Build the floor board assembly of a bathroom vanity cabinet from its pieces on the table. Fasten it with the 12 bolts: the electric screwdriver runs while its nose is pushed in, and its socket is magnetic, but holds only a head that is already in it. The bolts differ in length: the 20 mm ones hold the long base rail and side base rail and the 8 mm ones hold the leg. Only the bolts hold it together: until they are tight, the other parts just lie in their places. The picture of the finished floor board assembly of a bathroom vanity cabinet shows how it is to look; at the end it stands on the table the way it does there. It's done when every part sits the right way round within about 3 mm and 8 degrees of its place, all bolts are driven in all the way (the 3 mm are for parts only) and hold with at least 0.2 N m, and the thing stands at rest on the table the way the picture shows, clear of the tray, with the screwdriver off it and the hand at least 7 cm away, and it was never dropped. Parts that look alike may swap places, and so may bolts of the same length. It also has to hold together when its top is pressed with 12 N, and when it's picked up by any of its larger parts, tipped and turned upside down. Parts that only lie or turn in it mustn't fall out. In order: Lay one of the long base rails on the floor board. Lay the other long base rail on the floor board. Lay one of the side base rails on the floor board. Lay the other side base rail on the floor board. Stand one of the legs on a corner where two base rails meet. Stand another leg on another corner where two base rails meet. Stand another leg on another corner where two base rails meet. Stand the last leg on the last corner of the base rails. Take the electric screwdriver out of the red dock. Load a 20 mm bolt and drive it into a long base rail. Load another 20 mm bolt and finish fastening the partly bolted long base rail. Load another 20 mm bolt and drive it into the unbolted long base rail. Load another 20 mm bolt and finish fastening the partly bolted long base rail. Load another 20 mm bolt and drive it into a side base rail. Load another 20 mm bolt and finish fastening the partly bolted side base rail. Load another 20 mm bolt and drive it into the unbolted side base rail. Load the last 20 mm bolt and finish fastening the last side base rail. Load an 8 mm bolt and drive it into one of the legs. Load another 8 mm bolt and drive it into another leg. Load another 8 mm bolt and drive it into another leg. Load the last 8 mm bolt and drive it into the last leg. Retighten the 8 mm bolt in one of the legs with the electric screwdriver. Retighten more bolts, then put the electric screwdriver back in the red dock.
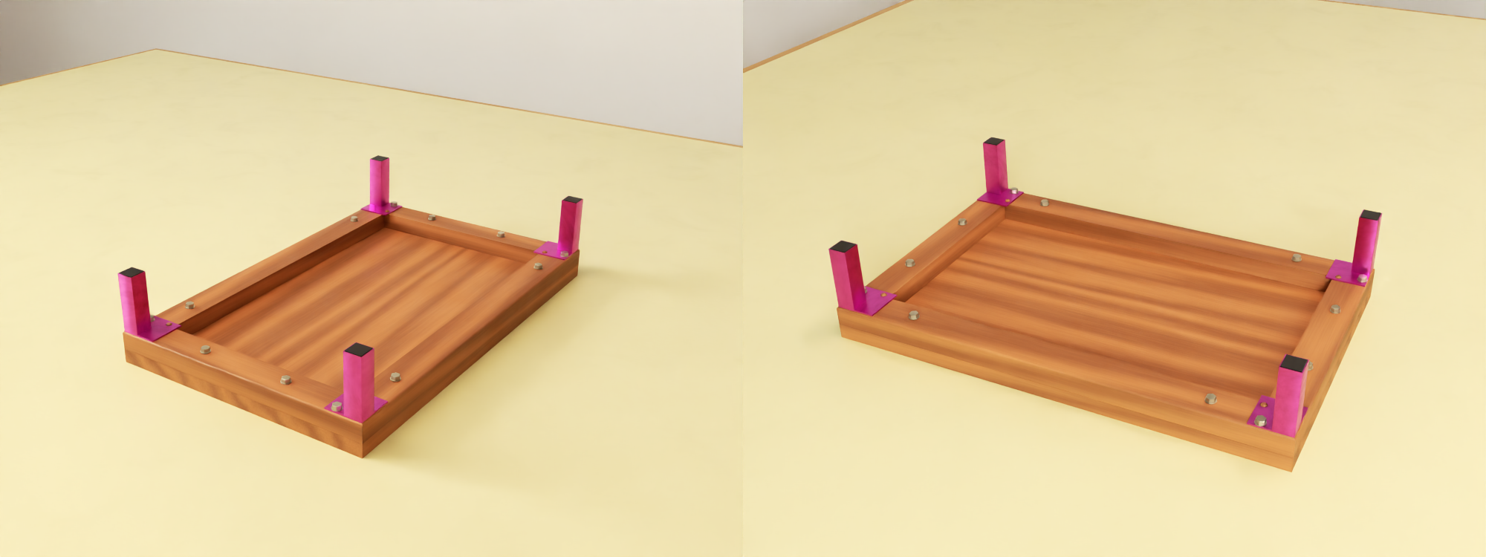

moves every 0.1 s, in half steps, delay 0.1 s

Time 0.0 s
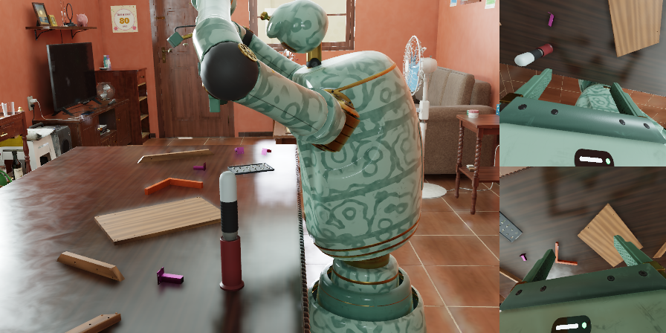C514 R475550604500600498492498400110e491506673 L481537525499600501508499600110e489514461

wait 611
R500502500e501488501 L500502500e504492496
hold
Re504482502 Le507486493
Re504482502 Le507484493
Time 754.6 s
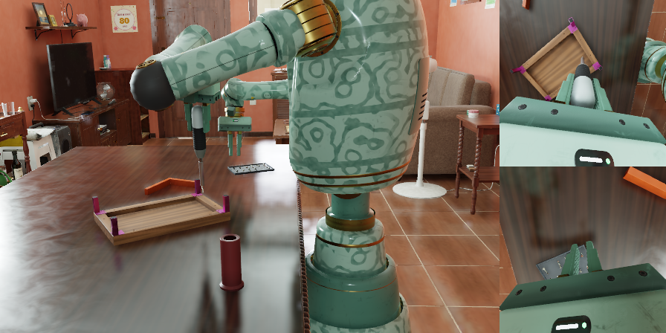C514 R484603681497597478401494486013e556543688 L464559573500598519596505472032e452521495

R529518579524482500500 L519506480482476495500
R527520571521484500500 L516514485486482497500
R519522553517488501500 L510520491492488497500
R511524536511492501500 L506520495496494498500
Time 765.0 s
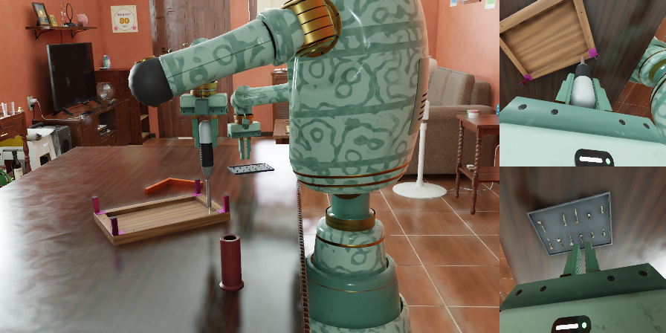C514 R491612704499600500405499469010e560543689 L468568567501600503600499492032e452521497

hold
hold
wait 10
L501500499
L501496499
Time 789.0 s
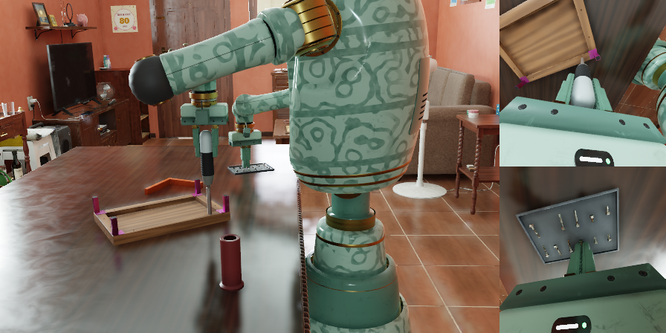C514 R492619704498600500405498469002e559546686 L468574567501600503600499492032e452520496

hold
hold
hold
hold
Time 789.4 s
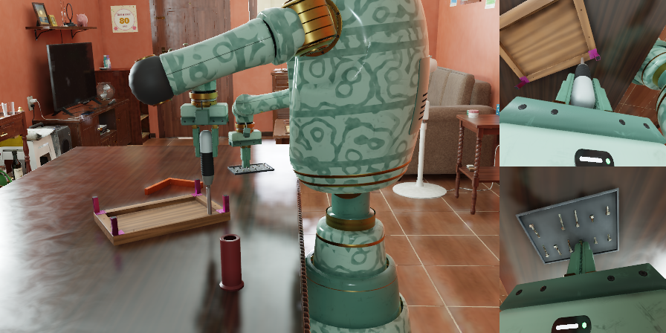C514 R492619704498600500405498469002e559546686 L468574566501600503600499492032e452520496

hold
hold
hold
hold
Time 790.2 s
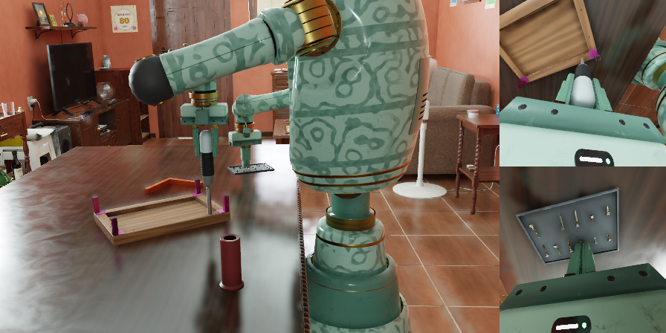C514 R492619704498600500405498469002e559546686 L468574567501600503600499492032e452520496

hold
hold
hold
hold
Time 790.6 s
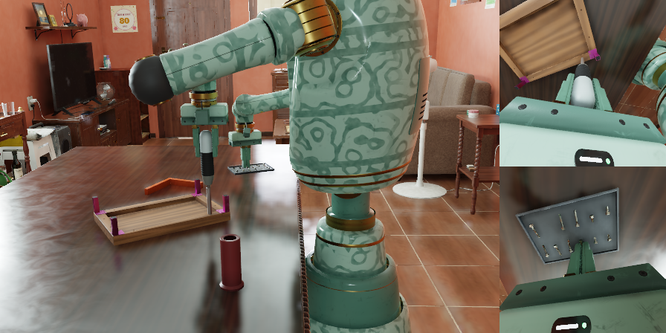C514 R492619704498600500405498469002e559546686 L468574567501600503600499492032e452520496

hold
hold
hold
hold
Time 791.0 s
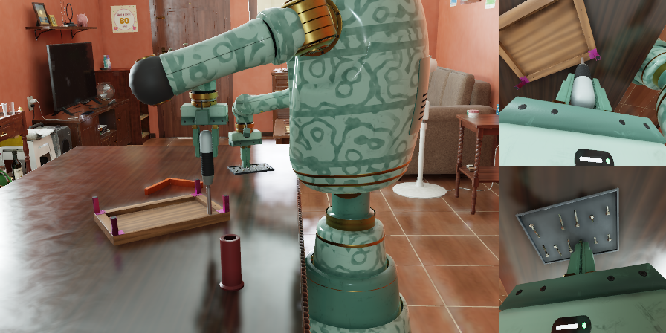C514 R492619704498600500405498469002e559546686 L468574567501600503600499492032e452520496

hold
hold
hold
hold
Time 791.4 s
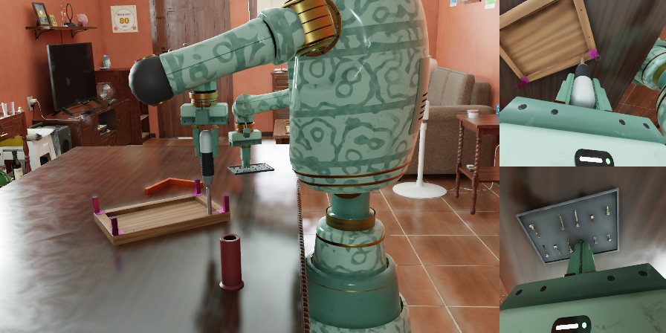C514 R492619704498600500405498469002e559546686 L468574566501600503600499492032e452520496

hold
hold
hold
R500498500
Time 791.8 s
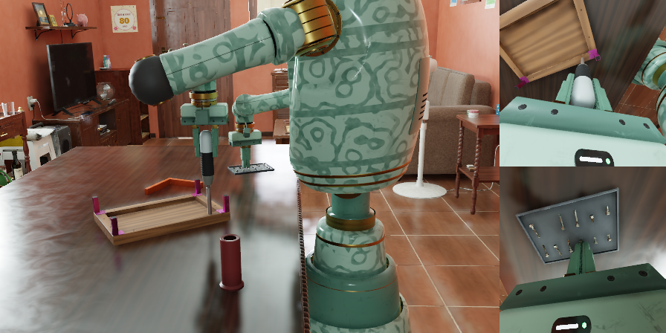C514 R492619704498600500405498469002e559546686 L468574567501600503600499492032e452520496

R500488500
R497476494
R495466480497502500500
R492464461493502498500 L500510497
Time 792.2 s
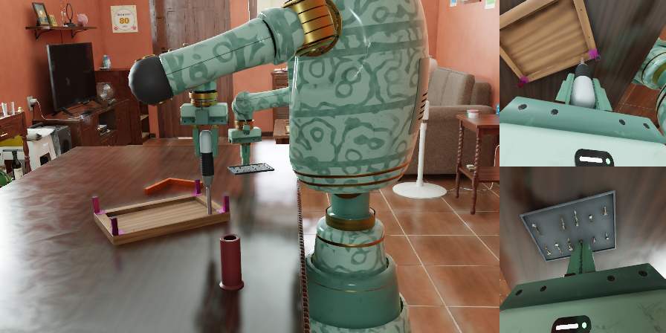C514 R491616703498600499405498469002e560545687 L468574567501600503600499492032e452520496

R486472437489504497500
R480484418486504497500
R477488407485504495500 L501508499
R479488403485504495500
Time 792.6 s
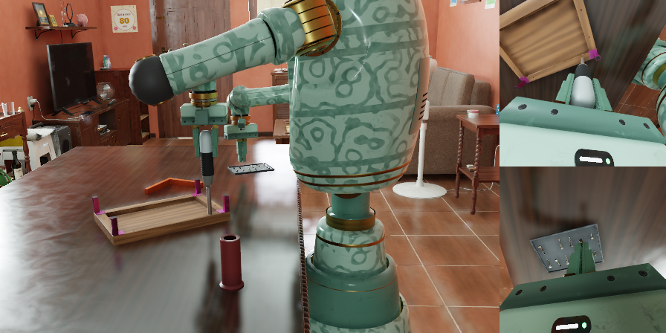C514 R488611689500600491404497472002e559545687 L468574566501600503600499492032e452520496

R480488404485506495500
R482488406483506496500
R480488407485504498500
R479488406485504498500e474520475
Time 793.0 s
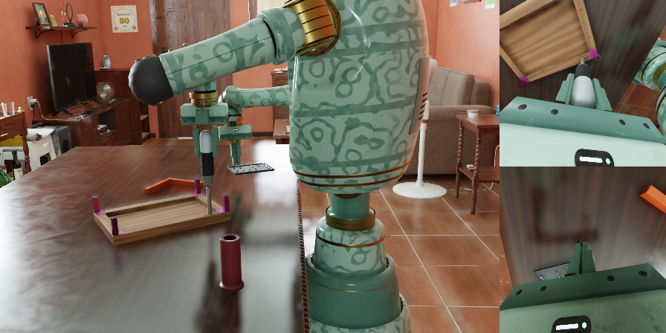C514 R484608668503598480403498476002e554547684 L468574567501600503600499492032e452520496

R476488405483506496500
R475486404483506496500
R477486407486504497500
R479488408486504497500
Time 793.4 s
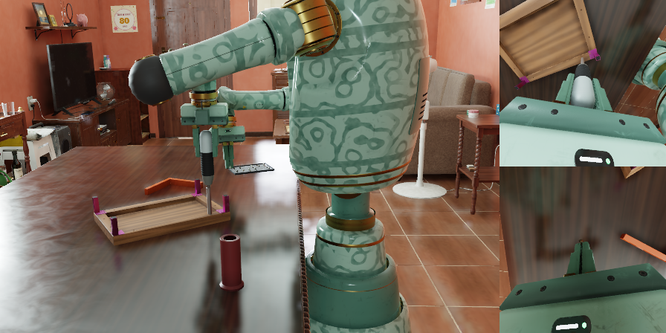C514 R479605647504595469402498480002e547551679 L468574567501600503600499492032e452520496

R479488406483506496500
R477488407483506496500e471518462
R479488406485504498500
R479488406485504498500
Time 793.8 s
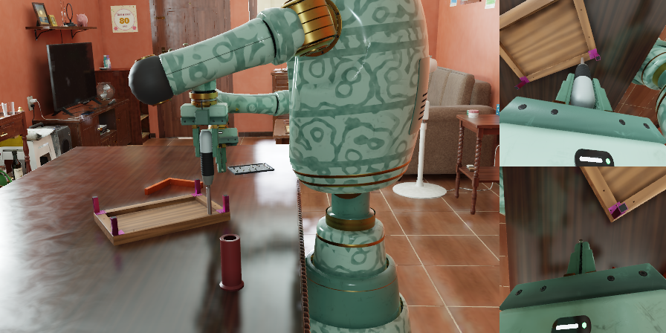C514 R474602626506591458401499483002e540554672 L468574567501600503600499492032e452520496

R477486407485506498500
R476486405485506498500e470514452
R477488407486506497500
R483494416486504497500
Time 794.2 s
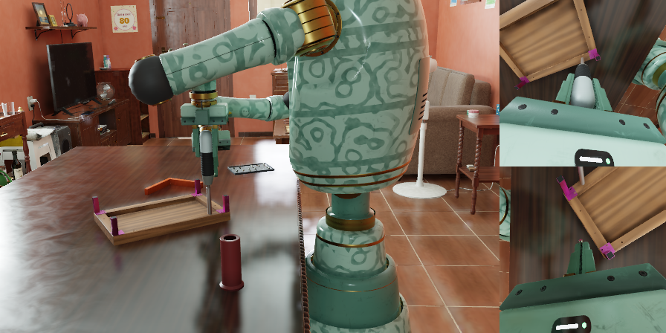C514 R469600606506585448401499487002e533557662 L468574567501600503600499492032e452520496

R487508436489504499500
R492524456492504500500
R495540477
R499546493
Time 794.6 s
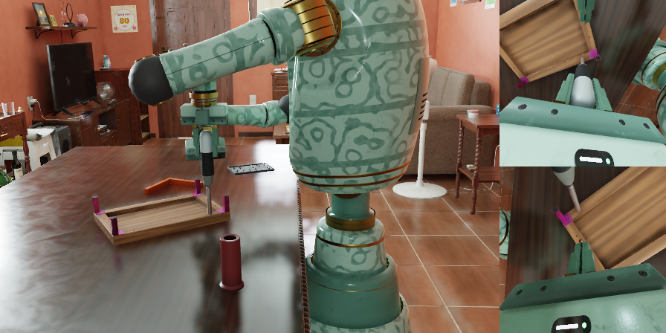C514 R466603593506581441401500490002e529559653 L468574567501600503600499492032e452520496

R500544500
R501536501e508512482
R501526501
R500514500
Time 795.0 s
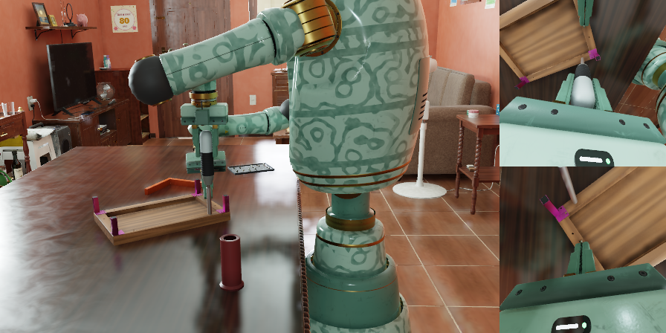C514 R467612593506581441400500490002e530561649 L468574567501600503600499492032e452520496

R500508497
hold
hold
hold
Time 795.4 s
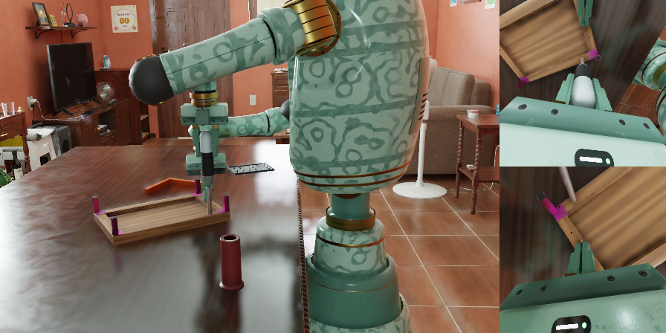C514 R466613593505581441400500490002e531562648 L468574567501600503600499492032e452520496

hold
hold
hold
hold
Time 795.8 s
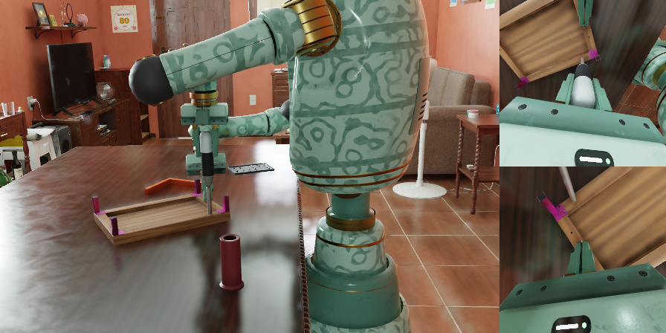C514 R466613593505581441400500490002e531562648 L468574567501600503600499492032e452520496

hold
hold
hold
hold
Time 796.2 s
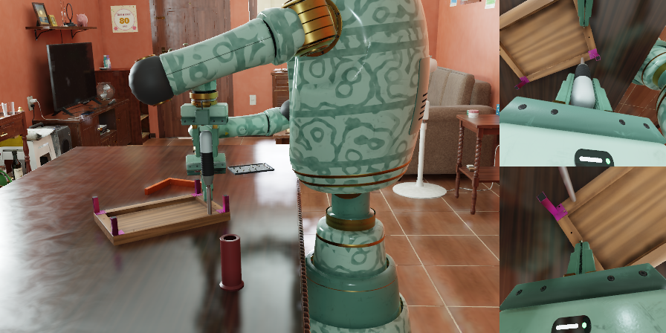C514 R466613593505581441400500490002e531562648 L468574567501600503600499492032e452520496

hold
hold
hold
hold
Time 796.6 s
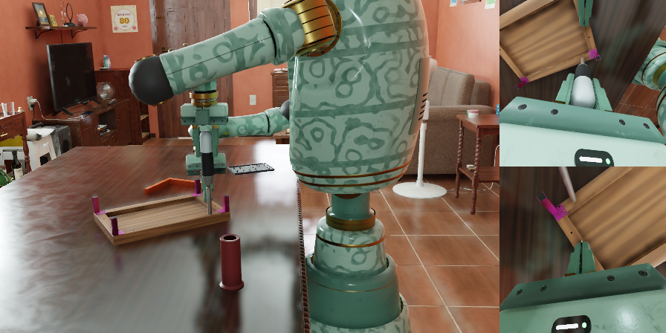C514 R466613593505581441400500490002e531562648 L468574567501600503600499492032e452520496

hold
hold
hold
hold
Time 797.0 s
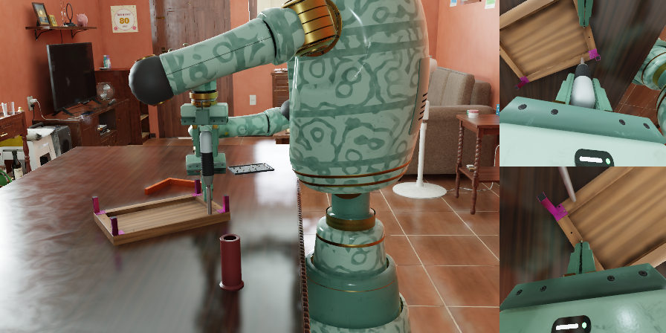C514 R466613593505581441400500490002e531562648 L468574567501600503600499492032e452520496

L499504499
L499498499
L499496499
hold
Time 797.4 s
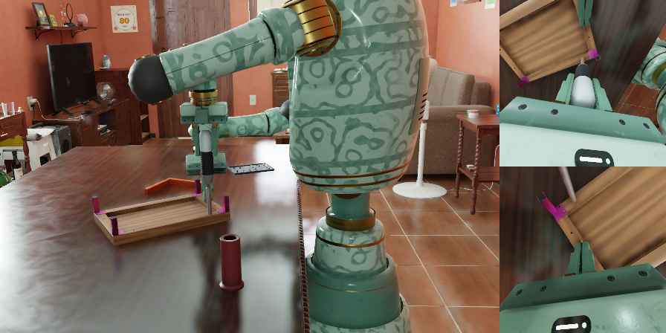C514 R466613593506581441400500490002e531562648 L468573567502600503600499492032e451520496

hold
L501502499
hold
hold
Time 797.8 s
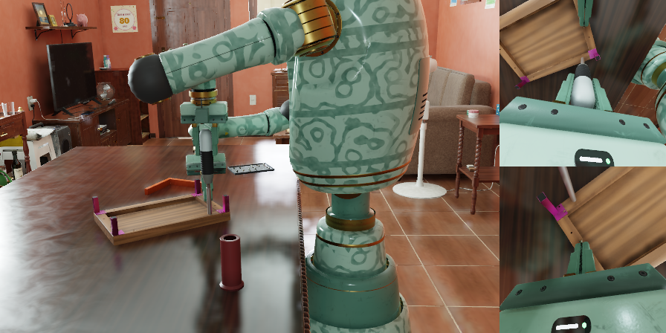C514 R466613593506581441400500490002e531562648 L468573566501600503600499492032e451520496

hold
hold
L500506500
hold
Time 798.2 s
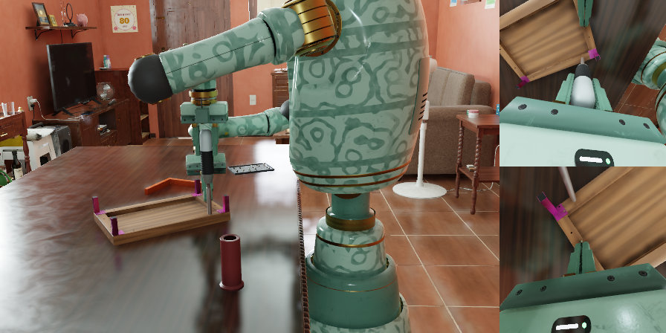C514 R466613593506581441400500490002e531562648 L468573566501600503600499492032e451520496

L499506499
L500506497
L501508499
hold
